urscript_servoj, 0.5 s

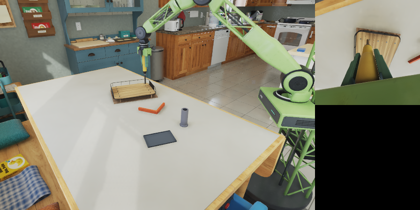R joints 16 49 76 0 55 114, 973 -270 190, 0 -1 -100, -77 64 -1, 34. Torso joints 618. Base. Camera 638 1105 600, 15 -87 -47, -99 -17 -1
servoj([0.2858, 0.8533, 1.3290, 0.0009, 0.9589, 1.9817])
rq_move(171)
set_torso([0.618])
set_base([0.000, 0.000, 0.0000])

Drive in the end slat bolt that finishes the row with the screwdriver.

servoj([0.3103, 0.8890, 1.2504, 0.0042, 0.9997, 1.9533])
rq_move(254)
set_base([0.000, 0.000, -0.0004])
